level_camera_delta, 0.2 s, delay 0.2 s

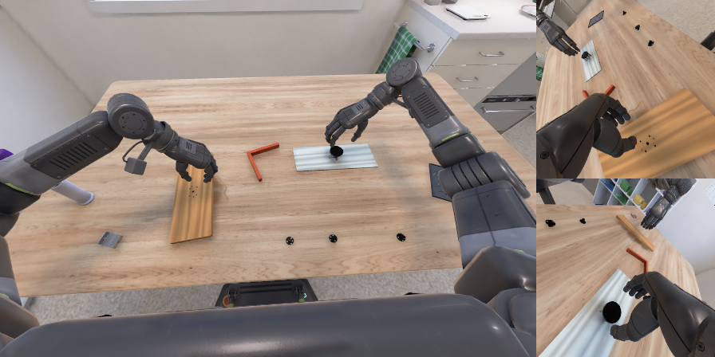R 259 454 436, -1 100 0, -97 -1 -24, 67, tips 15 6 124, 21 88 126, 4 87 125, -12 88 122, -27 87 110. L -203 447 278, -23 97 -4, -96 -23 -15, 31, tips 15 -24 125, 21 -70 125, 4 -70 125, -12 -71 122, -28 -73 109. Base. Head -3 53. Camera 551, 0 85 53, 100 -1 0

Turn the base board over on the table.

R501500500500500500500t500500500i500500500m500500500r500500500l499503499 L524520498493500547501t500501500i500500500m500500500r500499500l500500500
